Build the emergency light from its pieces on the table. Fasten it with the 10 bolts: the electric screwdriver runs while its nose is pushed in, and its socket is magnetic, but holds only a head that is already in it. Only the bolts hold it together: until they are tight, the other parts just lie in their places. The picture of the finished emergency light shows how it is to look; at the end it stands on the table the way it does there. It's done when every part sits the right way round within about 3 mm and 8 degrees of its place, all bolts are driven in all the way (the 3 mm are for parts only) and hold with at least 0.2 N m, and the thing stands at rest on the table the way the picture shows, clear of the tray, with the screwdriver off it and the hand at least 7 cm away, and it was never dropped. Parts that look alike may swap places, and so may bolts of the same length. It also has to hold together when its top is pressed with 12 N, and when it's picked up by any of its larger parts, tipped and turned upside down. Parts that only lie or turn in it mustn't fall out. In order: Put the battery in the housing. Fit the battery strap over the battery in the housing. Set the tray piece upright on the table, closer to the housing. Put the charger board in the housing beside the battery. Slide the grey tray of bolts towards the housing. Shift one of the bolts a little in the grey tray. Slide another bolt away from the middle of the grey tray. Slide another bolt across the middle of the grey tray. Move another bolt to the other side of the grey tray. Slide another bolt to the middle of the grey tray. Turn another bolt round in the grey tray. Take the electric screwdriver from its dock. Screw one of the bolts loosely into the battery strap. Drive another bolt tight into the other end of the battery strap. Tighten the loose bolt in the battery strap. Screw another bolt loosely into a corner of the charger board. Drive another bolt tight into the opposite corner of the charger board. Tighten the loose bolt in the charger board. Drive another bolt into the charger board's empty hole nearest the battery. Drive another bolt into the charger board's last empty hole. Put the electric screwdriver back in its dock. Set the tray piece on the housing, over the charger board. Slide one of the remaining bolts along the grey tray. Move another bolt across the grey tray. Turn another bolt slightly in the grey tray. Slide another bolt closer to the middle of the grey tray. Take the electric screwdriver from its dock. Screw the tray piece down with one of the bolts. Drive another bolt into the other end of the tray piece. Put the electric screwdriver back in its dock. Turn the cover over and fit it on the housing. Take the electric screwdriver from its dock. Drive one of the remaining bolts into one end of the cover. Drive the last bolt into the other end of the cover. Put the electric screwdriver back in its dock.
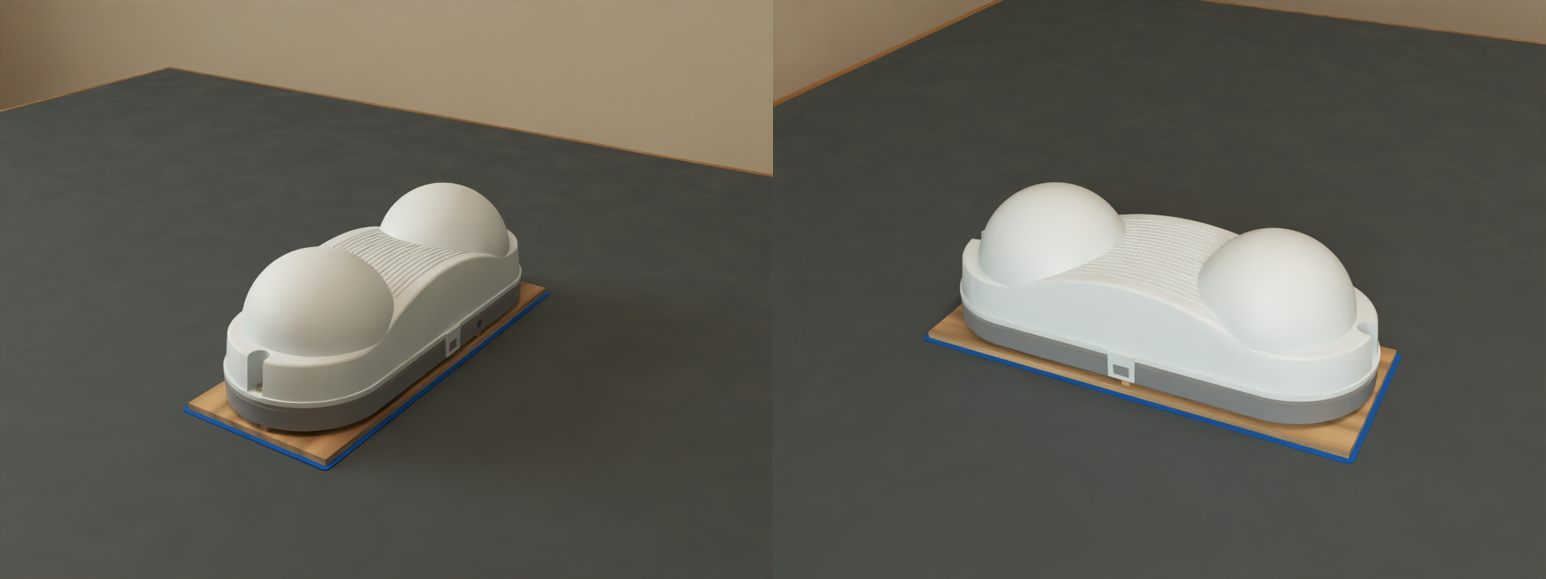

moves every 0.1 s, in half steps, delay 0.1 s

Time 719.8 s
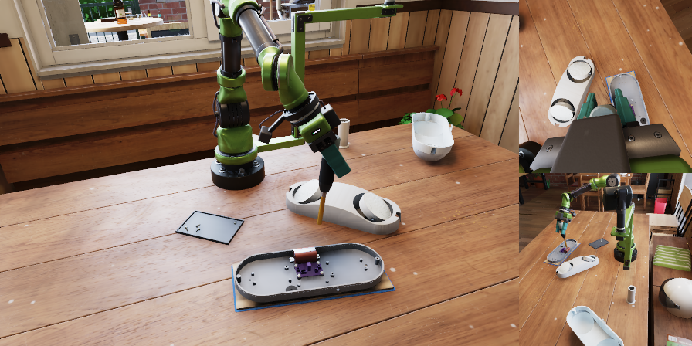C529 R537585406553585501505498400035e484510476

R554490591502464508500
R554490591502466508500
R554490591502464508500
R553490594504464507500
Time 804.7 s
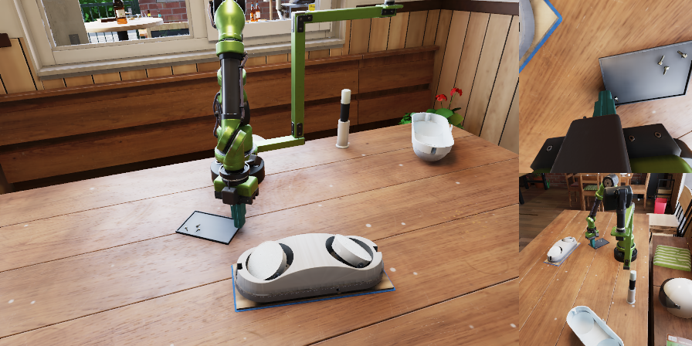C529 R482636430501600500407501537000e483512471

R493502504
R492500502
R492500502
R492500502
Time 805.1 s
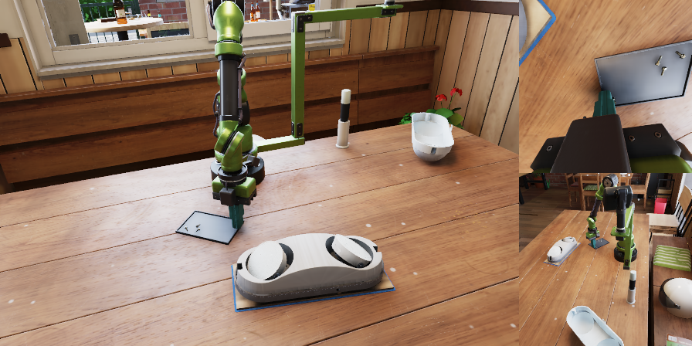C529 R480637431501600500407501537000e483512470

R495498503
R500494500
R507488496
R507490496
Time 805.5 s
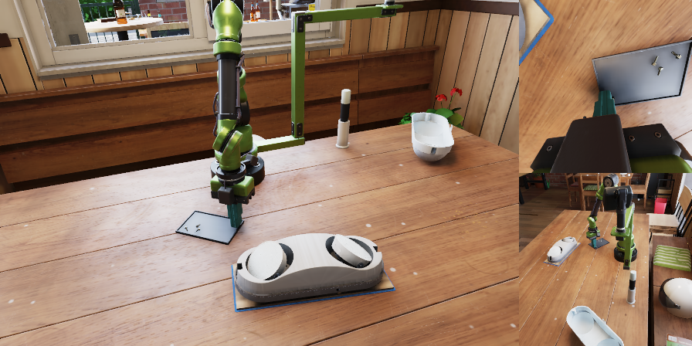C529 R480636431501600500407501537000e482512471

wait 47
R500500500500500500514
R499490503506500499512
R497476508517500494500
R493476517530502488500
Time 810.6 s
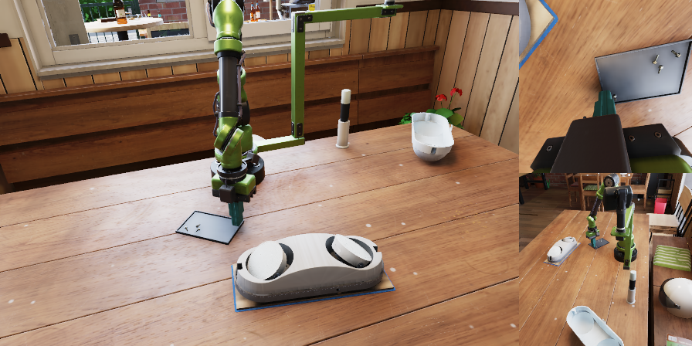C529 R480634431501600502407500537000e482511472

R488490526541502484500
R490508525539502483500
R495522516530502488500
R499522507517500494500
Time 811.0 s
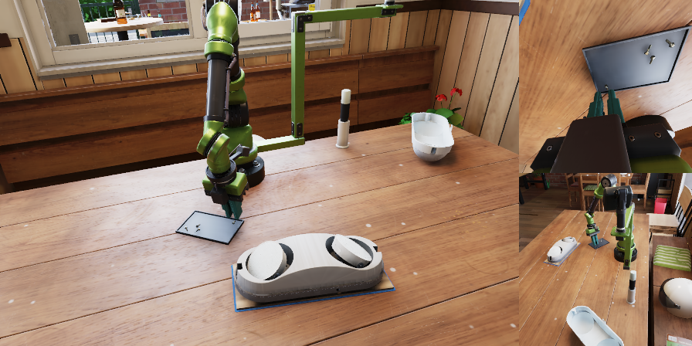C529 R479631435510596524407500538012e480514465

hold
R500502500
R500500500500500500500
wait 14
R498504501
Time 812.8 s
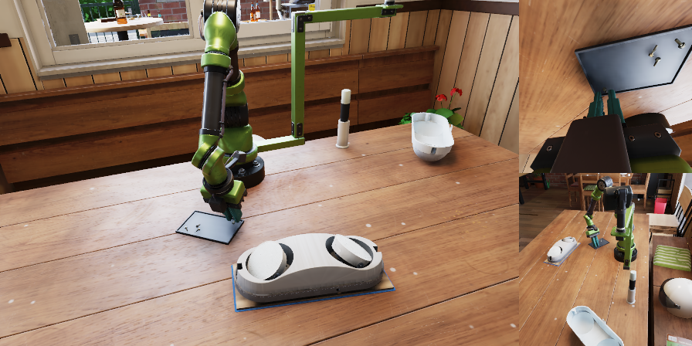C529 R478635436515593535408500538012e480517459

R498508501
R498510501
R498510501
hold
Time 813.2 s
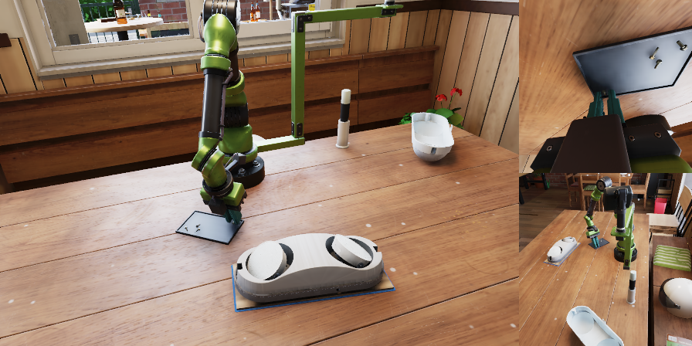C529 R478636437515593535408500538012e480518458

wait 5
R500500500500500500497
hold
hold
hold
R500500500500500500497
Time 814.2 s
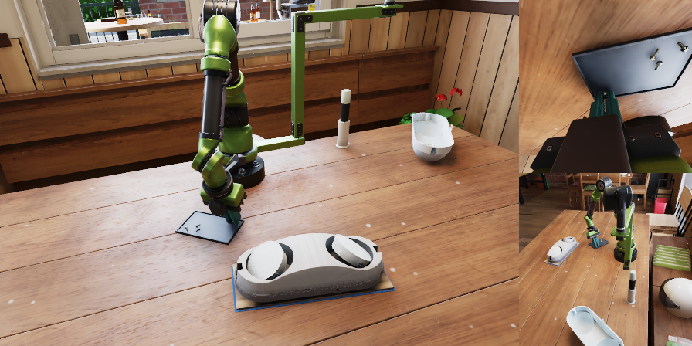C529 R478637437515593535408500538008e480518458

hold
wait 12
R501498497500502500500
R499488494500510500500
R496480487500520500500
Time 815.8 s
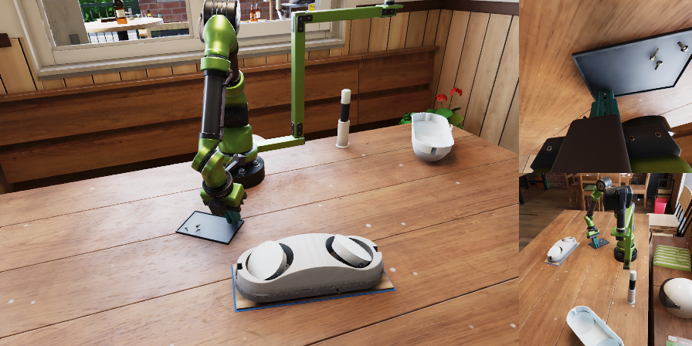C529 R478637437515593534408500539006e480518458

R489484474498536501500
R486494467498548501500
R487500464501552497500
R488504466501548497500
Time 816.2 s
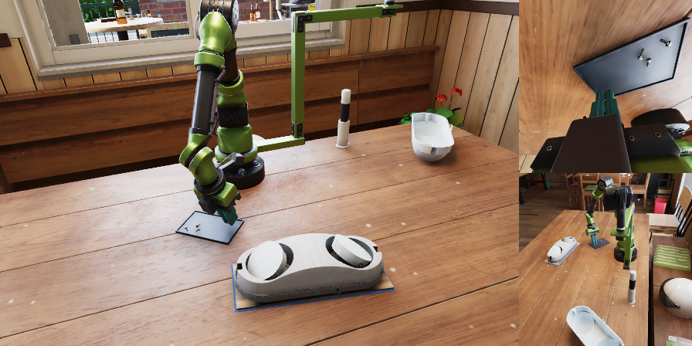C529 R476634431523593529420500561006e478517458

R491510478500530500500
R494514487500512500500
R497510495500504500500
R500504500
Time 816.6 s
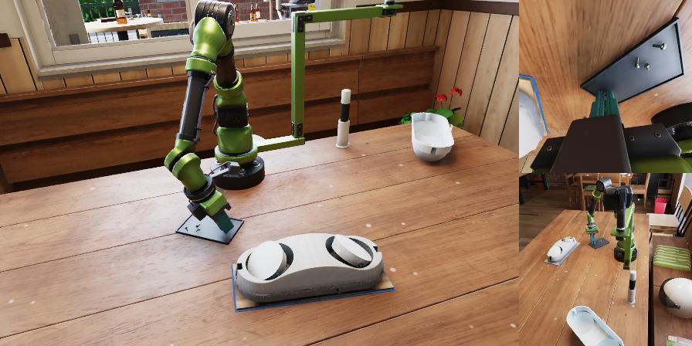C529 R474635426530593523437501578006e476520455

hold
hold
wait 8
R498502501
R498504501500500500506
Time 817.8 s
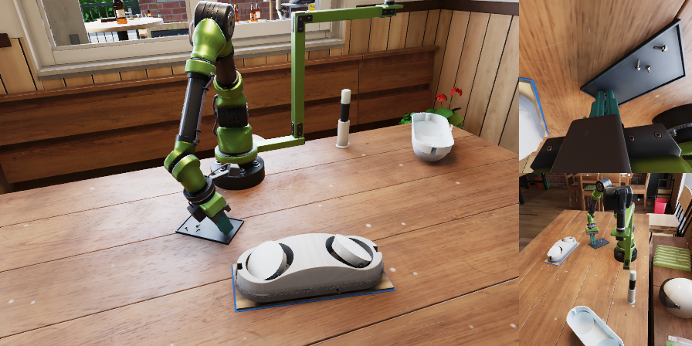C529 R474636426530593523438501578006e476520454

R498504501e506504495
hold
hold
R500500500
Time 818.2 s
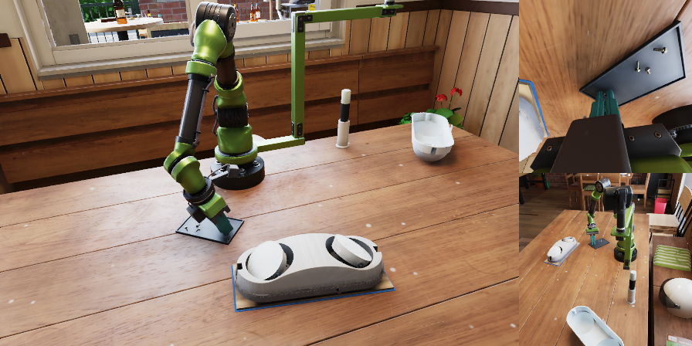C529 R474637426530593523438501578006e477520454

hold
hold
hold
hold
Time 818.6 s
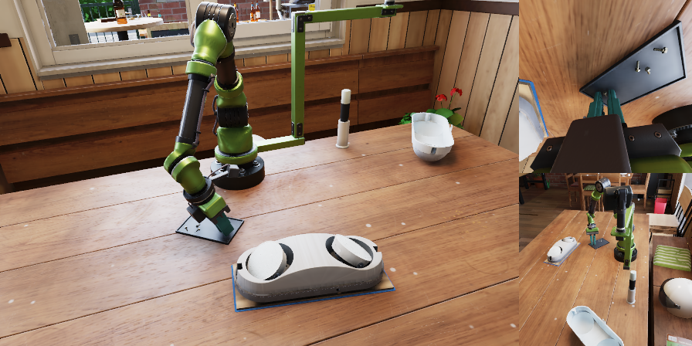C529 R474637426530593523438501578012e477520454

hold
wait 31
R500496500500498500509
R496478502498488501500
R491464504496476502500
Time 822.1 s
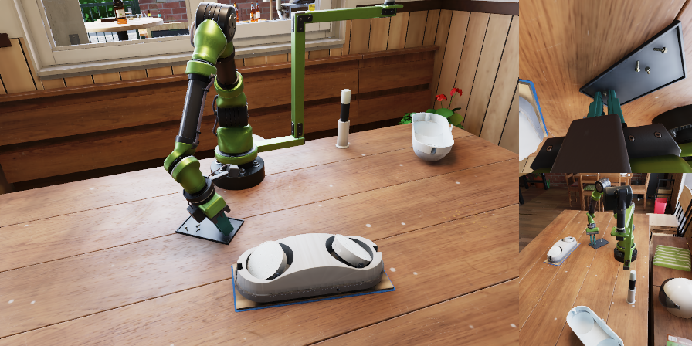C529 R474636426530593523437501578012e477520454

R483470506494460501500
R478480509492448502500
R474488511493442504500
R472494512493440504500
